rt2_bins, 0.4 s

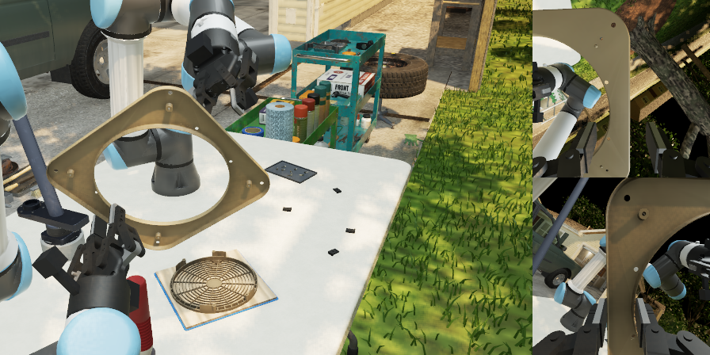R 417 -294 342, -47 79 39, 81 20 56, 28. L 544 -177 497, 47 -79 -39, 80 20 56, 49. Camera 871 -792 732, -35 83 -44, 92 39 1

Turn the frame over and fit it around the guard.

0 128 128 128 128 128 128 200 132 121 123 119 125 128 109
